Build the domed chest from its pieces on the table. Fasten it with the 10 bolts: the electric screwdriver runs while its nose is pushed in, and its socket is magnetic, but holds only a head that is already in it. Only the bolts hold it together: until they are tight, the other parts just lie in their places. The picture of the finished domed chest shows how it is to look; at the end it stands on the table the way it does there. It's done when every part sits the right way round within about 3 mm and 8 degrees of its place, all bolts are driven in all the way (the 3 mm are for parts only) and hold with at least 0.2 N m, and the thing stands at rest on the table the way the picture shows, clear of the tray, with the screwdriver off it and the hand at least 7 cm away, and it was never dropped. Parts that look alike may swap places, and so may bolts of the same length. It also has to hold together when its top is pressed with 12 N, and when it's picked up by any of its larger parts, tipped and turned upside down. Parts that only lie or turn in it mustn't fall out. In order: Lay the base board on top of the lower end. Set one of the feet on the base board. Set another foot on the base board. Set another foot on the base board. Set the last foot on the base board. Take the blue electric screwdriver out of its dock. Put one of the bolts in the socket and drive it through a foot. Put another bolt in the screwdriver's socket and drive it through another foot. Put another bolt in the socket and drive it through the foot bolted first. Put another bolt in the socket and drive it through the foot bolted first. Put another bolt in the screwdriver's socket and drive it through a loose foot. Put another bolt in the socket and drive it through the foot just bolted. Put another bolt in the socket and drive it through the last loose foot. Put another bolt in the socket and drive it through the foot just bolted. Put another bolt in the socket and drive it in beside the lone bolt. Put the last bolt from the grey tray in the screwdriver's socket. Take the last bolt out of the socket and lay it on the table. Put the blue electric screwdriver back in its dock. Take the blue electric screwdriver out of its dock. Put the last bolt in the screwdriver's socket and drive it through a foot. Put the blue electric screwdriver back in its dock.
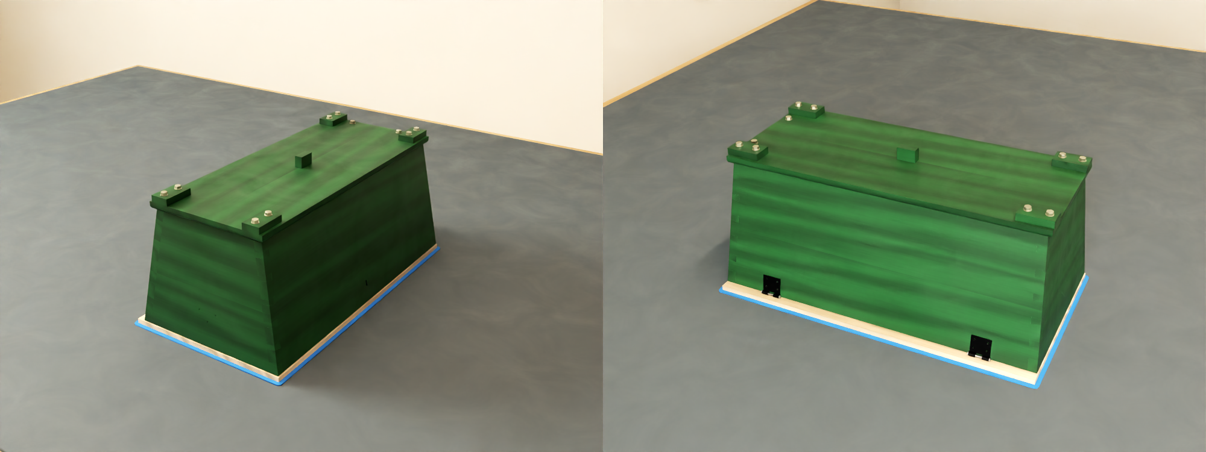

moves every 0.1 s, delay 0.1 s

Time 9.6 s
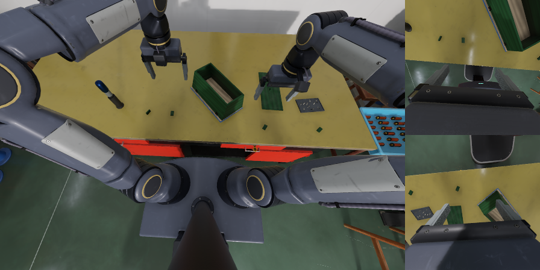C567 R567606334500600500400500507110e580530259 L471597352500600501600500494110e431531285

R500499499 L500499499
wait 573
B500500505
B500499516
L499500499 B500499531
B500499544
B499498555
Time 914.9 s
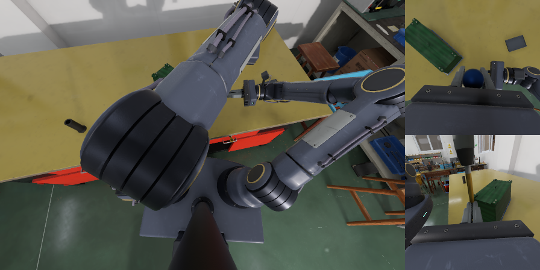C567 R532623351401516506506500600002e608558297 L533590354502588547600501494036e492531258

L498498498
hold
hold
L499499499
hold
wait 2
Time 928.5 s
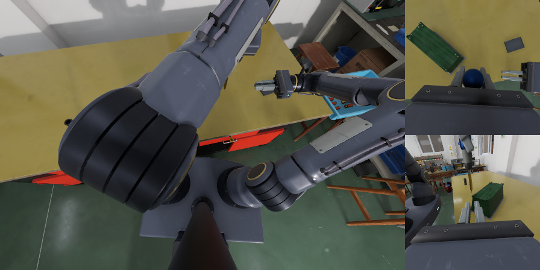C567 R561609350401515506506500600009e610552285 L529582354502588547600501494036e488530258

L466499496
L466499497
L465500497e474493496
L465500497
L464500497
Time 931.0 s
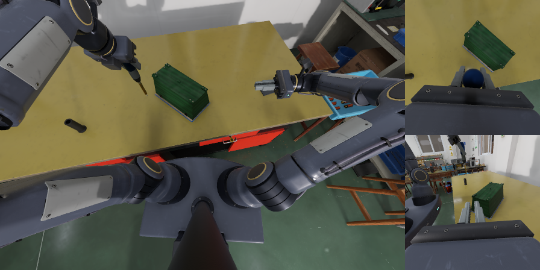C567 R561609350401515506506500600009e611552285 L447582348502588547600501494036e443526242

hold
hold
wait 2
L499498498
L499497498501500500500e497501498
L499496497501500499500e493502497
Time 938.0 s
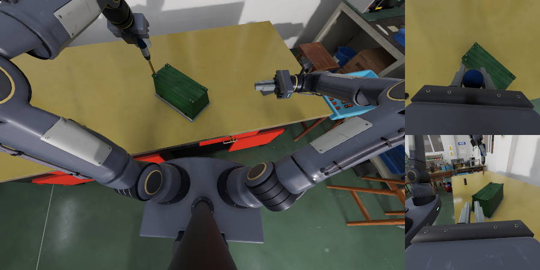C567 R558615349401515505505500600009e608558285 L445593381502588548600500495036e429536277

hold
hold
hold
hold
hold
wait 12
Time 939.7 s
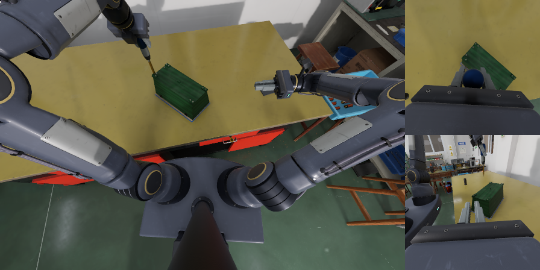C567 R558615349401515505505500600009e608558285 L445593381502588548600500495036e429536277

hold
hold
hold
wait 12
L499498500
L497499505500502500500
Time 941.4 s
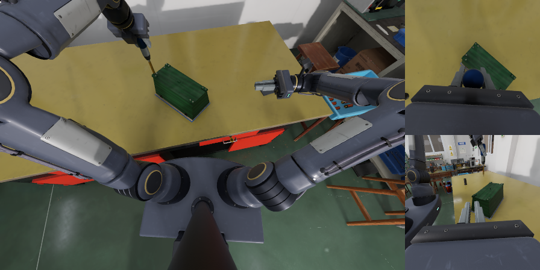C567 R558615349401515505505500600009e608558285 L445593381502588548600500495036e429536277

L494501511500505500500
L489506519500508500500
L486511526500510500500
L484517530499511500500
L485520529500511500500
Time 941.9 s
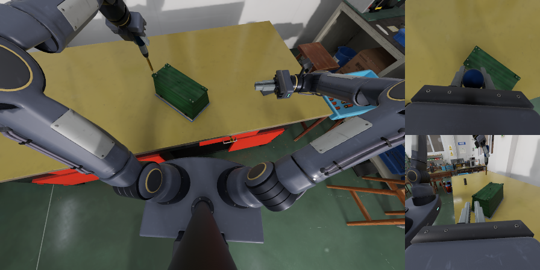C567 R558615349401515505505500600009e608558285 L441596390507588547599500484036e428538285

L488521523501509500500
L492519516501506500500
L496514508500503501500
L498508502
L500503499500501500500
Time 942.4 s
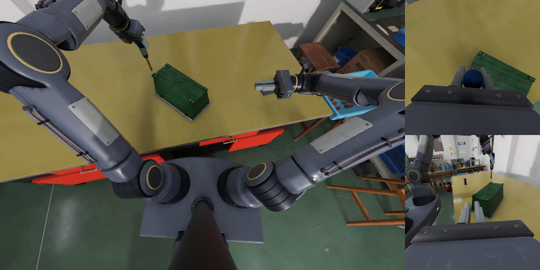C567 R558615349401515505505500600009e608558285 L435607401513589545595501470036e426545298

hold
hold
hold
hold
hold
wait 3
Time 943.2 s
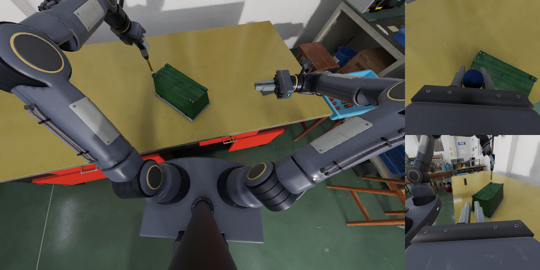C567 R558615349401515505505500600009e608558285 L435609401514589544595501469036e426546298

hold
hold
hold
hold
hold
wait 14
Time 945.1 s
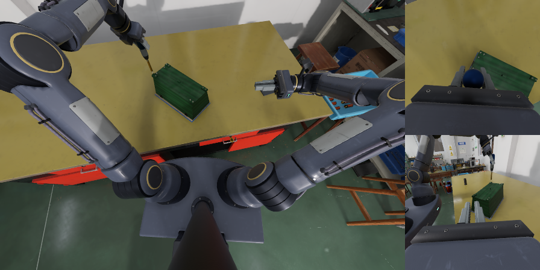C567 R558615349401515505505500600009e608558285 L435609401513589544595501469036e426546298

hold
hold
hold
hold
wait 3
L500499499
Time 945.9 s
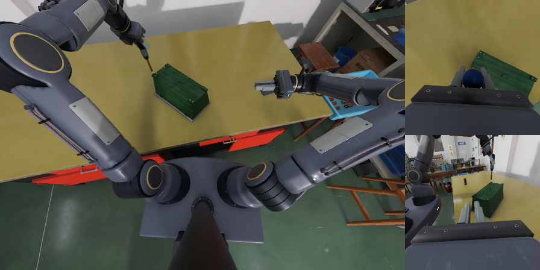C567 R558615349401515505505500600009e608558285 L435609401514589544595501469036e426546298

L500501498
L500502497
L499502498
L499501499
L500501499
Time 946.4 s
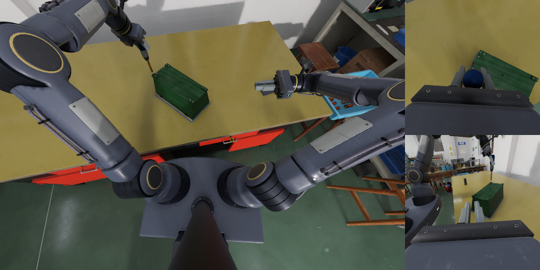C567 R558615349401515505505500600009e608558285 L435610401513589544595501469036e426546298

L500501499
hold
L500499500
L500499500
L500500500
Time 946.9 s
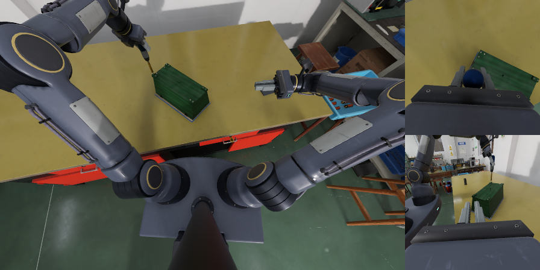C567 R558615349401515505505500600009e608558285 L436611402514589544595501469036e426546299

L500500499
L500500499
hold
L500501499
hold
L499502498
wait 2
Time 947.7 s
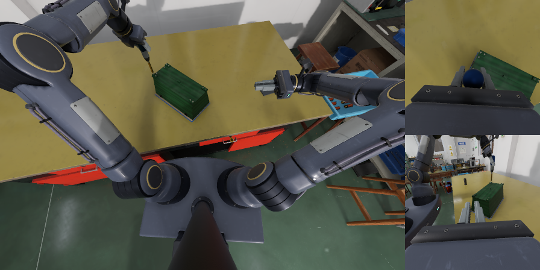C567 R558615349401515505505500600009e608558285 L436611402513589545595501469036e426546299

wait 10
L499501499
L499500499
L499499498
L499498498
L499497498
hold
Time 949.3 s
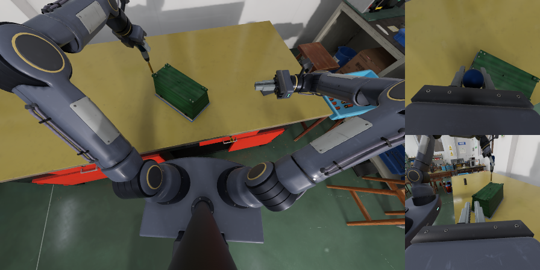C567 R558615349401515505505500600009e608558285 L435611402514589544595501469036e426546299

hold
hold
L499499499
L499500498
L500501498
L500501499
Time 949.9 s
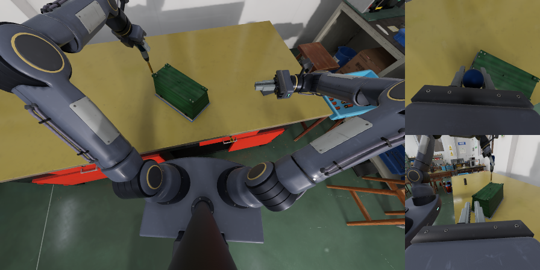C567 R558615349401515505505500600009e608558285 L435611401514589544595501469036e426546298

hold
hold
L500502500
hold
hold
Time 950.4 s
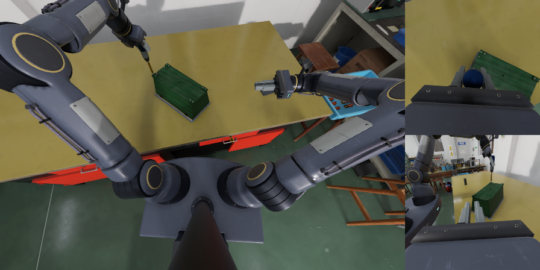C567 R558615349401515505505500600009e608558285 L435611402513589544595501469036e426546299

L500501499
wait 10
L500500499
L500499499
L500497499
hold
hold
L500498499
L500499499
hold
L499500499
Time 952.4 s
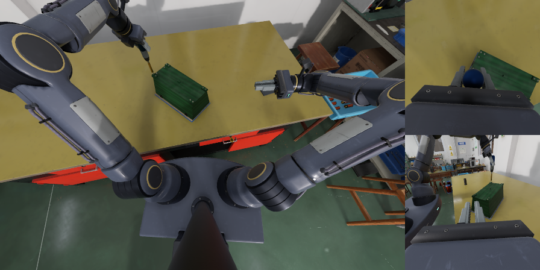C567 R558615349401515505505500600009e608558285 L436611402514589544595501469036e426546299

L499500499
L500501498
hold
L500499499
hold
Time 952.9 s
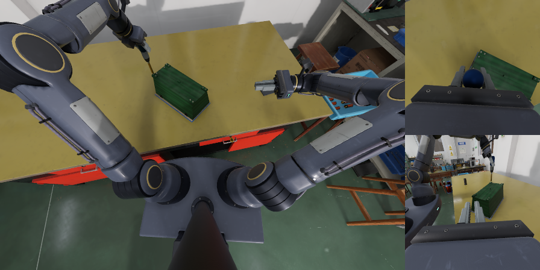C567 R558615349401515505505500600009e608558285 L436612402513589544595501469036e426546299

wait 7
L499501499
L499504499
L500505499
L500505499
L500507499
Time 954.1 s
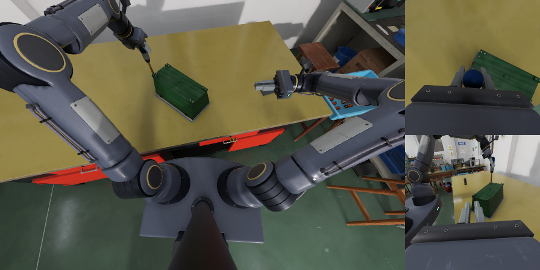C567 R558615349401515505505500600009e608558285 L435613402514589544595501469036e426547299

L499507499
hold
hold
hold
hold
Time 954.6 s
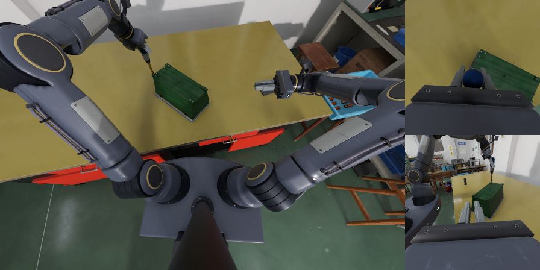C567 R561609350401515506506500600009e611552285 L439608404514589544595501468036e428540301

hold
L500506499
hold
L500506499
L499506499
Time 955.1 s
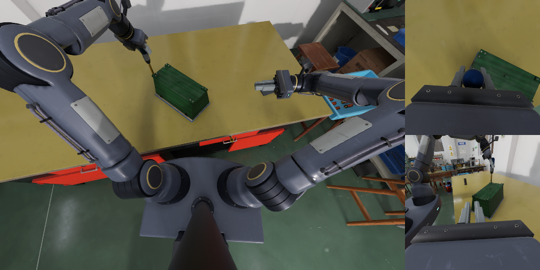C567 R561609350401515506506500600009e611552285 L440608404514589544595501468036e428540301

L499506499
L499507499
hold
hold
hold
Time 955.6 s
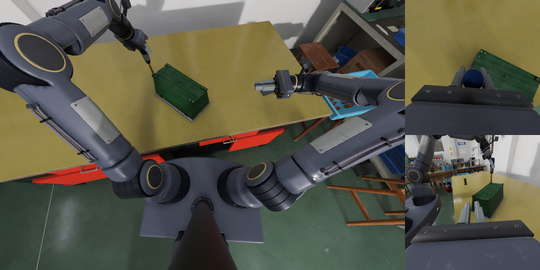C567 R561609350401515506506500600009e611552285 L439608404514588544595501468036e428540302

L500507499
hold
hold
L499507499500500500500
hold
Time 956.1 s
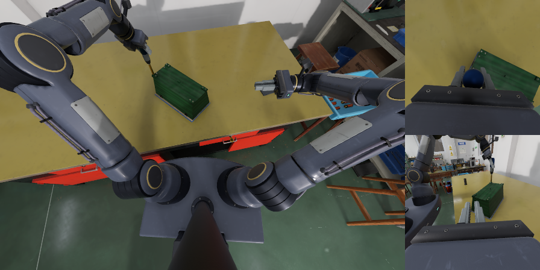C567 R561609350401515506506500600009e611552285 L440609404514589544595501468036e428540302

hold
hold
hold
hold
L500507499
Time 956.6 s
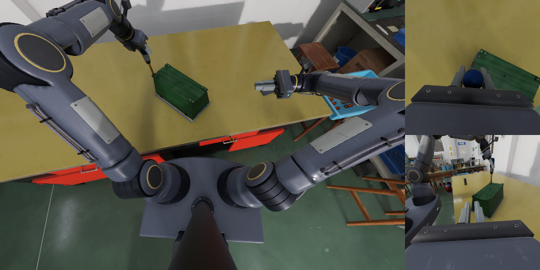C567 R561609350401515506506500600009e611552285 L439609404514588545595501469036e428540302

hold
hold
hold
L499507499
hold
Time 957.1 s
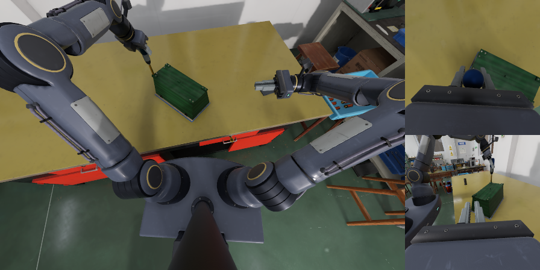C567 R561609350401515506506500600009e611552285 L440609404514588545595501468036e428540302

hold
hold
hold
L500507499
hold
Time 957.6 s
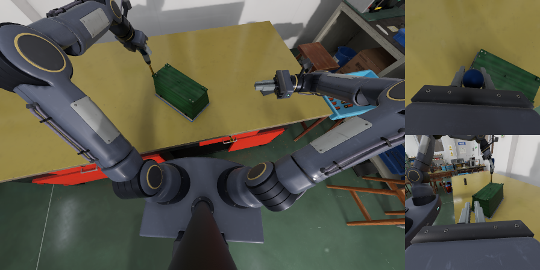C567 R561609350401515506506500600009e611552285 L439609404514588545595501468036e428540301

hold
L499507500
hold
hold
hold
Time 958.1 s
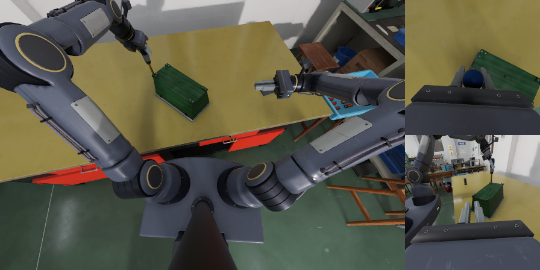C567 R561609350401515506506500600009e611552285 L439609404514588544595501469036e428541302

hold
hold
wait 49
L500506499
L500503499
L500499499
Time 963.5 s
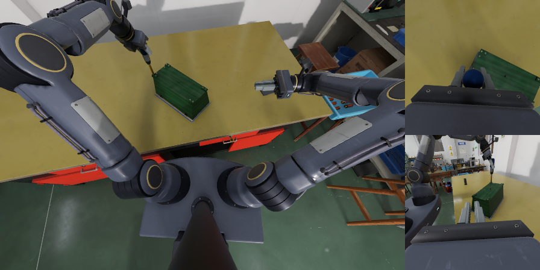C567 R561609350401515506506500600009e611552285 L440609404514589544595501468036e428541302

L500494499
L500491499
L502486498
L504486495
L506491493
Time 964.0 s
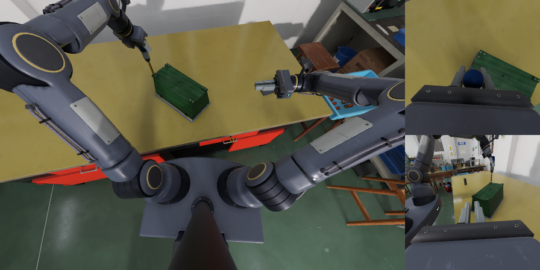C567 R558615349401515505505500600009e608558285 L436611401513589545595501469036e426546299

L506496493
L505498494
L503499495
L501498497
hold
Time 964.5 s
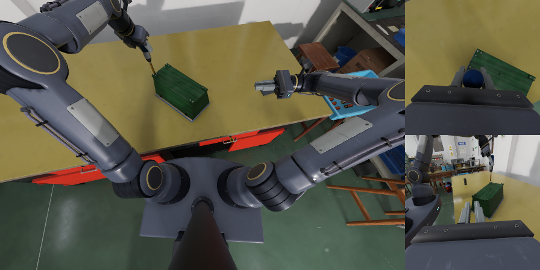C567 R558615349401515505505500600009e608558285 L439610399513589545595501469036e427544296

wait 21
L500499499
L500501498
L500503497
L500505497
L500506498
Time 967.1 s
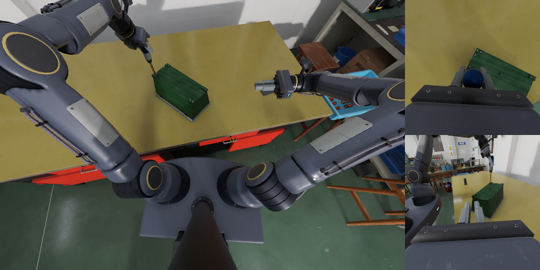C567 R558615349401515505505500600009e608558285 L439611398513589544595501469036e427544296

L500505498
L499503499
L499501500
hold
L500499500
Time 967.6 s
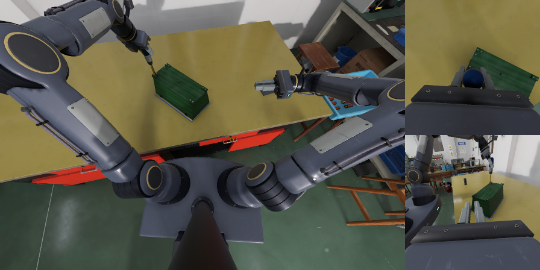C567 R558615349401515505505500600009e608558285 L439614399513589544595501469036e426545297

hold
L500500499
hold
hold
L500501499
hold
hold
L500502500
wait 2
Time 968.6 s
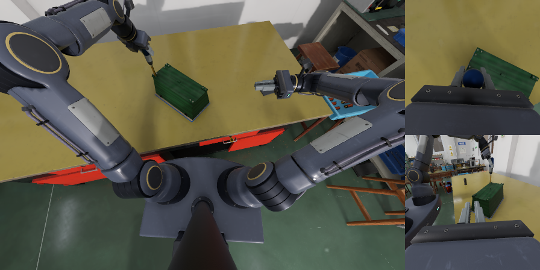C567 R558615349401515505505500600009e608558285 L439614399513589544595501470036e426545297

hold
hold
hold
L499501499501500500500
hold
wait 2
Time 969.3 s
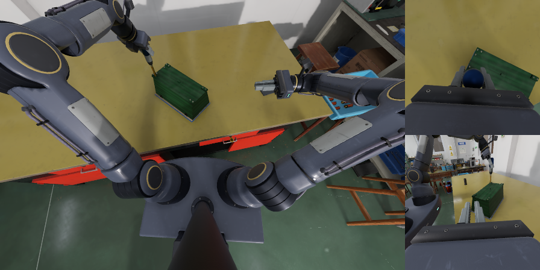C567 R558615349401515505505500600009e608558285 L439614399514589545595501469036e426545297

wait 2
L500502500
L500504500
L499505500
hold
L499504500
L500505500
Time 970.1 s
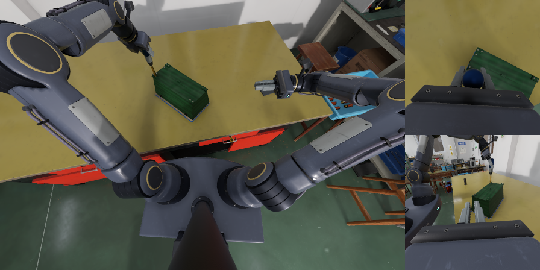C567 R561609350401515506506500600009e611552285 L443609401514588545595501470036e429539299

hold
L500505500
hold
L500506500
hold
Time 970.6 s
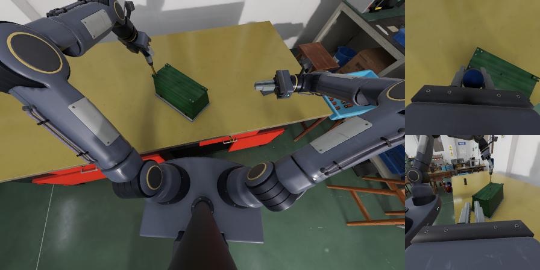C567 R561609350401515506506500600009e611552285 L443609401514588544595501469036e429539299

hold
hold
hold
hold
hold
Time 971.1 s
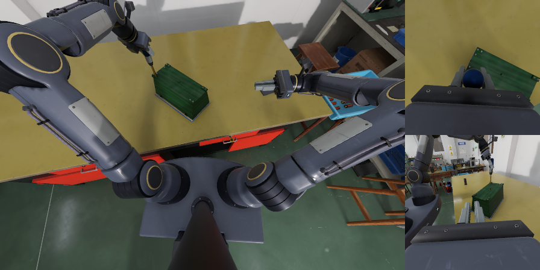C567 R561609350401515506506500600009e611552285 L443609401514588544595501469036e429539300

hold
hold
hold
hold
hold
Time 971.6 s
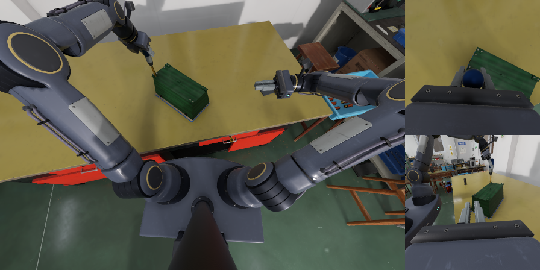C567 R561609350401515506506500600009e611552285 L443609401514588544595501469036e429539300

hold
hold
hold
hold
L499505499
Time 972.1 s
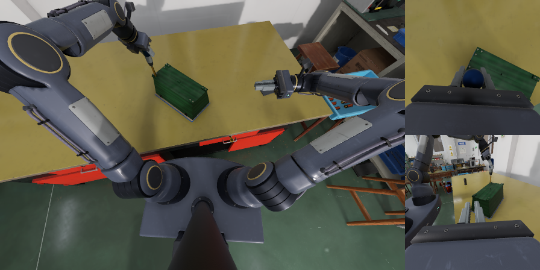C567 R561609350401515506506500600009e611552285 L443609401514589544595501468036e429539300

hold
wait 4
L500506500
hold
hold
L499506500
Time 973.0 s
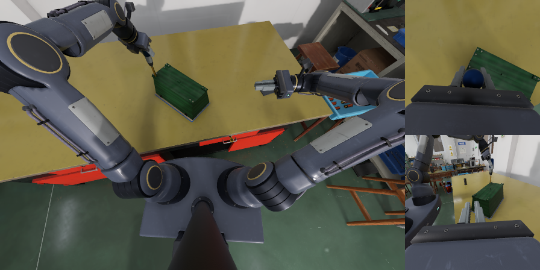C567 R561609350401515506506500600009e611552285 L443609401514588545595501468036e429539299

hold
hold
hold
hold
hold
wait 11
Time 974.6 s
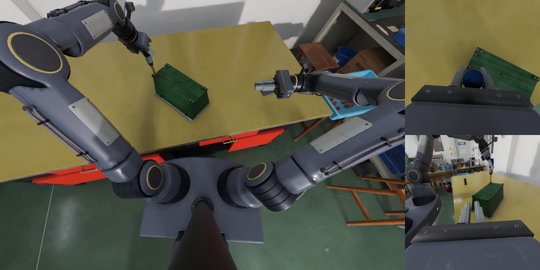C567 R561609350401515506506500600009e611552285 L443609401514588544595501468036e429539300

hold
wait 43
L499504499
L499501499
L499496499
L500491499
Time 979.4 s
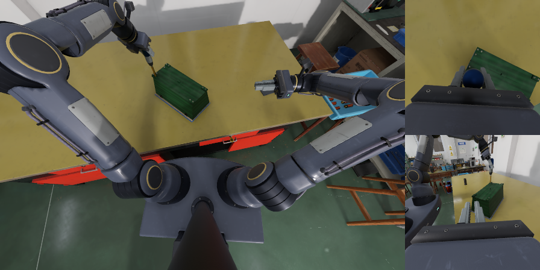C567 R561609350401515506506500600009e611552285 L443609401514588545595501468036e429539299

L500487499
L500482499
L500485498
L499491499
L499495499
